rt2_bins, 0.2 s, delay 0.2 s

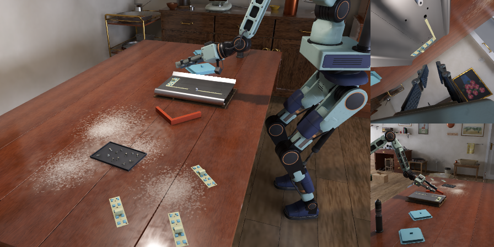R 677 102 122, 86 -30 -40, 45 82 34, 28. Base. Camera 632 1401 554, 2 -87 -49, -100 -2 0

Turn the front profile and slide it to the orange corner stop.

0 120 133 135 177 127 101 77 128 128 128
